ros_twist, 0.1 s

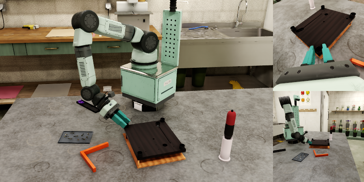R 336 117 70, -21 80 -57, 97 26 0, 28. Camera 1141 840 712, -71 -58 -40, -63 78 0

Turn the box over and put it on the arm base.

twist: {linear: {x: 0.000, y: 0.000, z: 0.010}, angular: {x: 0.00, y: 0.00, z: 0.00}}
gripper: {position: 0.028}
